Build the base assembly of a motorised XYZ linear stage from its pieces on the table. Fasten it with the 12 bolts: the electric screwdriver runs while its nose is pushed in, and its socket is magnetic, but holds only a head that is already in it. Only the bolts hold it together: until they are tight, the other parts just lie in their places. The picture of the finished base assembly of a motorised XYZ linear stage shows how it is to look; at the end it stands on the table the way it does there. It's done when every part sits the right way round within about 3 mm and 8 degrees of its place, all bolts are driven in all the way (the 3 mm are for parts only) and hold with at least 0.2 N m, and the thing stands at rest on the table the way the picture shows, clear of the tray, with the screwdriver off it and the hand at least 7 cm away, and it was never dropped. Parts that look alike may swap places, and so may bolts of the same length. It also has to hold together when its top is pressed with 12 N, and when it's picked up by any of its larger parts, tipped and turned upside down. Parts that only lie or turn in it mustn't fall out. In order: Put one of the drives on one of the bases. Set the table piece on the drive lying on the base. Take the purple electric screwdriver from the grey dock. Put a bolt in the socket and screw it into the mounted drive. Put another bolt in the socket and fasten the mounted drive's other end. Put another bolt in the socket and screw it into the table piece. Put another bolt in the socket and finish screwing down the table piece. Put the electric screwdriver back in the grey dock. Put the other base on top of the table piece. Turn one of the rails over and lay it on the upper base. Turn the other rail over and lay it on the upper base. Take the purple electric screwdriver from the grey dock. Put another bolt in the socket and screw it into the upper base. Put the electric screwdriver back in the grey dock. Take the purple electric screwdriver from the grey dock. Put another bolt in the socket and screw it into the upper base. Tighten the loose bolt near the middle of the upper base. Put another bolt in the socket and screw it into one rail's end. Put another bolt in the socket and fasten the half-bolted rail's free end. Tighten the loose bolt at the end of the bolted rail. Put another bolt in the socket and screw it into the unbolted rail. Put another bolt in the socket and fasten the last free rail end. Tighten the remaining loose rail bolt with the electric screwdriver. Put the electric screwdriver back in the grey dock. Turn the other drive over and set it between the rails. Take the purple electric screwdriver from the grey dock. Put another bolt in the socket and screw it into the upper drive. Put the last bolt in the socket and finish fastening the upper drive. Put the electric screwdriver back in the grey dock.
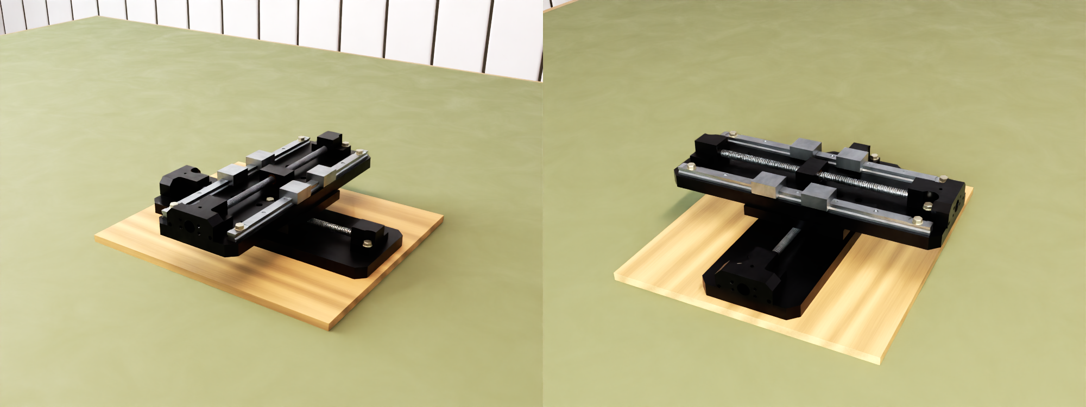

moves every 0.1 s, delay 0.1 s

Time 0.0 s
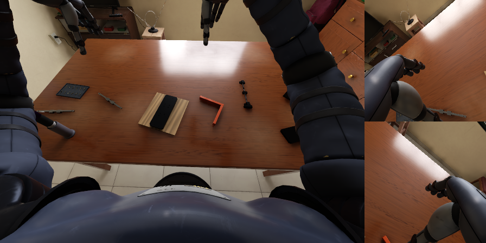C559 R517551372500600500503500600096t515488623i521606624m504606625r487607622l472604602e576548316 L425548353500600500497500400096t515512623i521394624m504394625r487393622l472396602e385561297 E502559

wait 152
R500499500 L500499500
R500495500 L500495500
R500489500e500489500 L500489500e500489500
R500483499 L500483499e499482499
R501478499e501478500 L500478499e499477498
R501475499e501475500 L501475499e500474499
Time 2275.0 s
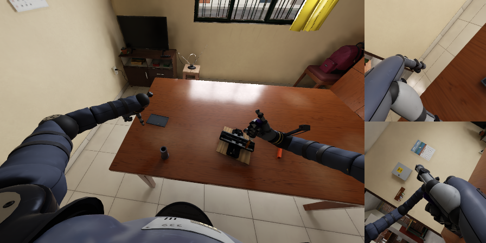C550 R565601325414472458460487591000t570593579i522534572m506530561r489525553l473535566e626571263 L420645372495599490594501466096t515512623i524394624m507394625r490460566l478461560e398579308 E509550

R448499500501502501500 L462496475e466487475
R449499500501502501500 L471499466
R449499500501502500500e490507514 L478501459
R448499500501502500500 L485503455
R448499500501502500500 L490505453
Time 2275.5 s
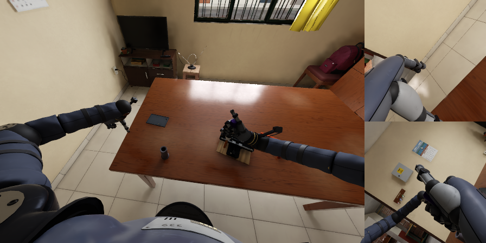C550 R540600324413470460463484592000t570593579i522534572m506530561r489525553l473535566e622575267 L405644358495599491594501465096t515512623i524394624m507394625r490460566l478461560e381573293 E509550

R448499499501502500500 L494506457
R448498499501502500500 L496507462
R447499499501502500500e479516517 L498505472
R447500500501502500500 L498502482
R448500500501503500500 L499501491
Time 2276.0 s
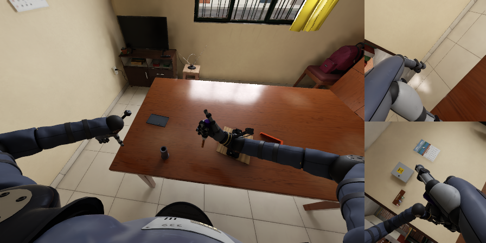C550 R509600324413470462466482592000t570593579i522534572m506530561r489525553l473535566e613583276 L401646336495599491594501466096t515512623i524394624m507394625r490460566l478461560e372570281 E509550

R449500499501503500500
R450499499501502500500
R451499499501502500500 L500499500
R451498499501502500500e466519511
R450498498501502500500
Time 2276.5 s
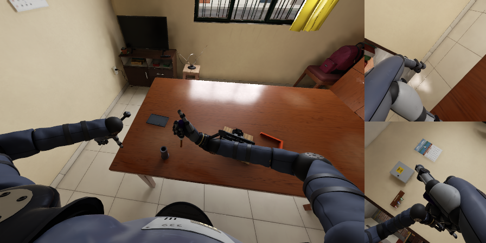C550 R482599324412469464469480593000t570593579i522534572m506530561r489525553l473535566e598594283 L401646334495599490594501466096t515512623i524394624m507394625r490460566l478461560e371569280 E509550

R453498498501502500500
R459500498501502500500
R470500499501502500500
R481500500
R491500500
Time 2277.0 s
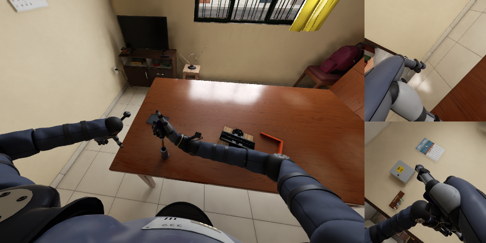C550 R461599323411469466472478593000t570593579i522534572m506530561r489525553l473535566e580603286 L401647334495599490594501466096t515512623i524394624m507394625r490460566l478461560e372569280 E509550

R498499500
hold
hold
hold
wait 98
R501503500
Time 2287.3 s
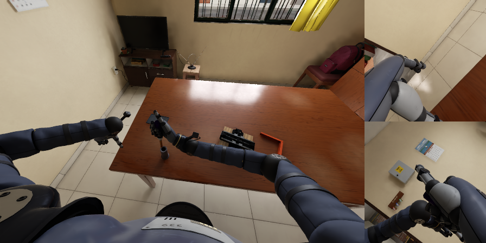C550 R460599323411469466472478593000t570593579i522534572m506530561r489525553l473535566e578603286 L401646334495599490594501466096t515512623i524394624m507394625r490460566l478461560e372569280 E509550

R503508501
R503510501
R501509501
R499505500
R499502500
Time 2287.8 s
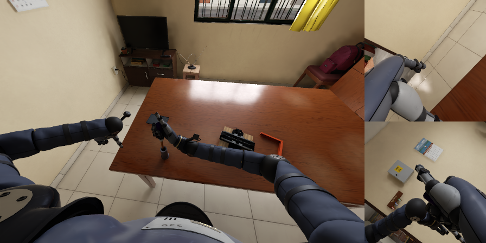C550 R460603324411469466472478593000t570593579i522534572m506530561r489525553l473535566e577604286 L401646334495599490594501466096t515512623i524394624m507394625r490460566l478461560e371569280 E509550

hold
hold
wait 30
R501501500e499498502
R501503500
R500505499
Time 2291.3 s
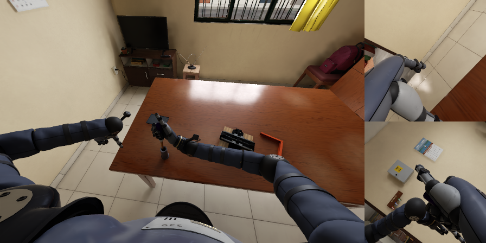C550 R460604324411469466472478593000t570593579i522534572m506530561r489525553l473535566e577604286 L401647334495599490594501466096t515512623i524394624m507394625r490460566l478461560e372569280 E509550

R500506499
R500505500
R500505500
R500505499
R500505499
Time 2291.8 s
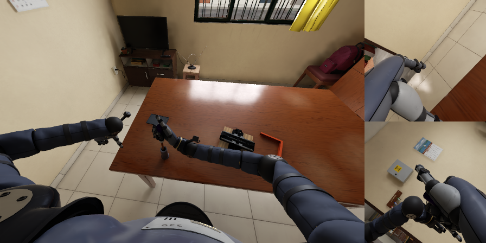C550 R460607324411469466472478593000t570593579i522534572m506530561r489525553l473535566e576605286 L401647334495599490594501466096t515512623i524394624m507394625r490460566l478461560e372569280 E509550

R500505500
R500505500
R500505499
R500505499
hold
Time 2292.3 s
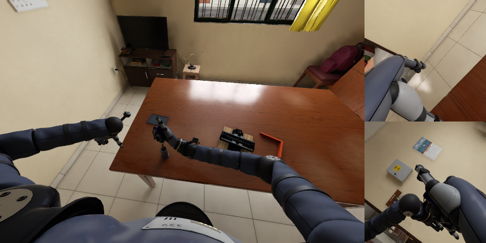C550 R460610324411469466472478593000t570593579i522534572m506530561r489525553l473535566e575606285 L401647334495599490594501466096t515512623i524394624m507394625r490460566l478461560e372569280 E509550

hold
hold
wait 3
R501503500
R501513500
R500522500
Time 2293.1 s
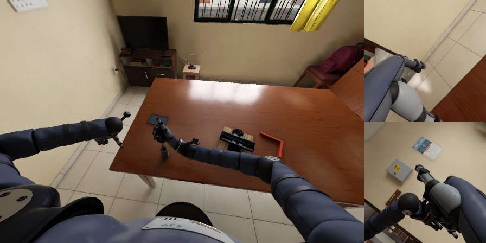C550 R460611324411469466472478593000t570593579i522534572m506530561r489525553l473535566e575606285 L401647334495599490594501466096t515512623i524394624m507394625r490460566l478461560e372569280 E509550

R499525500
R500523500
R500518500
R501513500
hold
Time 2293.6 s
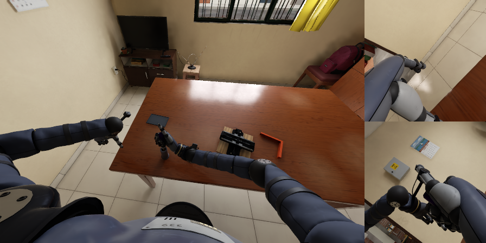C550 R461622324411469466472478593000t570593579i522534572m506530561r489525553l473535566e569609284 L401647334495599490594501466096t515512623i524394624m507394625r490460566l478461560e372569280 E509550

hold
hold
R500500500
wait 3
R500500499
R500502499
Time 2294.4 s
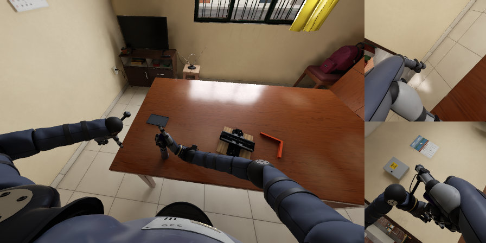C550 R460625324411469466472478593000t570593579i522534572m506530561r489525553l473535566e568610283 L401647334495599490594501466096t515512623i524394624m507394625r490460566l478461560e372569280 E509550

R500504500
R500504500
R500504500
R500504499
R499504499
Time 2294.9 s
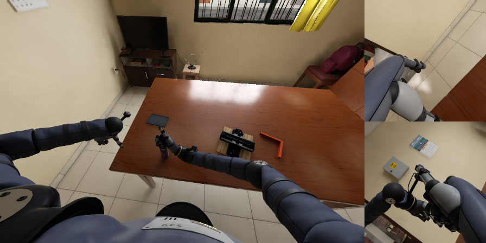C550 R460627324411469466472478593000t570593579i522534572m506530561r489525553l473535566e567610283 L401647334495599490594501466096t515512623i524394624m507394625r490460566l478461560e372569280 E509550

R499504500
hold
R501501501
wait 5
R501500501501500500500
hold
hold
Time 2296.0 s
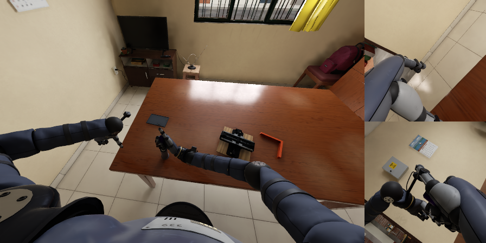C550 R460629324411469466472478594000t570593579i522534572m506530561r489525553l473535566e566611283 L401647335495599490594501466096t515512623i524394624m507394625r490460566l478461560e372569280 E509550

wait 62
R501501501t497501501m499501495r500503495
Ri500502500m499503502r500504502l500501499
Ri500512511m499513521r500513521l499508506
Rt494503501i501520517m500526532r499525534l498513510
Ri501521515m500528529r499528531l498514509
Rt497502501i501516508m501523517r499525518l498510506
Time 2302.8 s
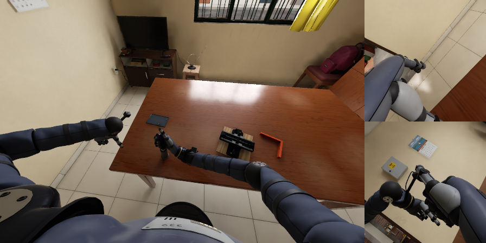C550 R460629324411469467473478594000t568593579i521548586m504546586r488541580l472545574e566611282 L401646335495599490594501466096t515512623i524394624m507394625r490460566l478461560e371569280 E509550

Rt496502500i501511504m500509506r500510506l499506503
R499500500t495503500i500510502m500505502r500505502
Ri500510504m500504503r500504504l500503503
Rt495503500i500524510m500518513r499517513l498512511
Rt496502500i500520511m500517512r499516512
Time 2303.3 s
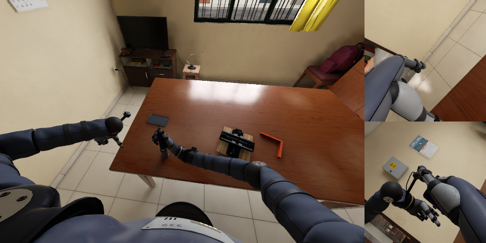C550 R460629324411469466473477593000t564596580i522568595m505564599r488560594l470554581e566611283 L401647335495599490594501466096t515512623i524394624m507394625r490460566l478461560e371569280 E509550

Rt500499500i501510507m500513507r499513507
Rt502499500i501499503m500508503r500508503l499506503
Ri500496501
Rt502499500l500503501 L500500500
Ri500499500
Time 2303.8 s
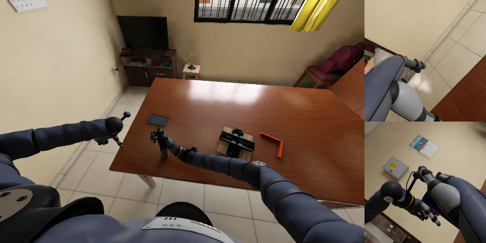C550 R460629324411469466472477593000t564596580i523582605m505583610r487578605l468567591e565611283 L401647335495599490594501466096t515512623i524394624m507394625r490460566l478461560e371569280 E509550

hold
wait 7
R502500503
R506501509
R508501513
R509502513499500499500
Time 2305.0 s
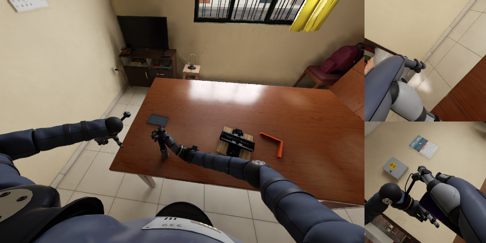C550 R462629326411469466472477593000t565595580i523581605m505584611r487578605l468568591e565610283 L401647335495599490594501466096t515512623i524394624m507394625r490460566l478461560e372569280 E509550

R507503507499500494500e511491508
R505504499498499487500
R503504493497498483500
R503505491497498481500
R500504489498499485500
